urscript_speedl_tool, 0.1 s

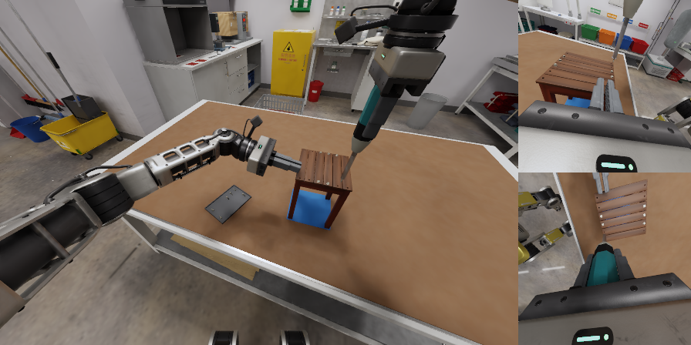R 203 159 290, 0 100 0, 27 0 96, 34. L 99 310 344, 94 18 -29, -29 0 -96, 5. Base. Head 0 44. Camera 530, 0 70 72, 100 0 0

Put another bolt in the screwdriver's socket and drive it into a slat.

speedl(in_tool([0.006, -0.001, 0.022, 0.00, 0.00, 0.00]), a=5) # right
rq_move(252) # right
speedl(in_tool([0.004, -0.006, -0.064, 0.00, -0.07, 0.03]), a=5) # left
rq_move(237) # left
set_base([0.000, 0.000, 0.00])
set_head([0.00, 0.00])
